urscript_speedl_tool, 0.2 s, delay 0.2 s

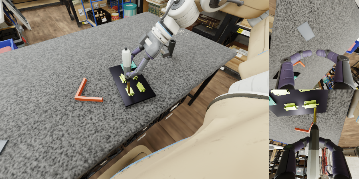R -24 282 310, -64 76 -14, 23 1 -97, 20, tips 0 -18 146, 0 18 145. L -512 159 -6, -21 94 27, -88 -30 36, 10, tips 0 14 130, 0 -13 131. Base. Head -37 52. Camera 462, 0 79 61, 100 0 0

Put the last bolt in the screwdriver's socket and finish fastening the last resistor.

speedl(in_tool([0.010, 0.002, 0.009, 0.00, 0.00, 0.00]), a=5) # right
rq_move(245) # right
set_thumb([0.000, 0.000, 0.000]) # right
set_index([0.000, 0.000, 0.000]) # right
speedl(in_tool([0.000, 0.000, 0.000, 0.00, 0.00, 0.00]), a=5) # left
rq_move(234) # left
set_thumb([0.000, 0.000, 0.000]) # left
set_index([0.000, 0.000, 0.000]) # left
set_base([0.000, 0.000, 0.00])
set_head([0.00, 0.00])
